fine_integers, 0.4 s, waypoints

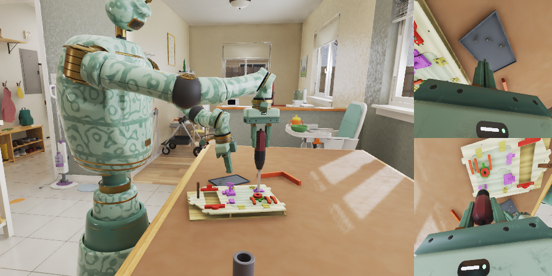R 582 -67 202, 1 -1 -100, -96 -27 -1, 34. L 470 55 64, 20 9 -98, 15 98 12, 2. Base. Camera 536 -992 410, -15 97 -20, 99 15 0
58187,-6664,20243,24979,-19020,216,3417,46980,5465,6378,2445,29328,1623,177,0,0,0

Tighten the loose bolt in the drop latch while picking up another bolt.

58185,-6724,19690,24956,-19027,193,2438,47573,3478,6813,13144,25518,3849,0,0,1,0
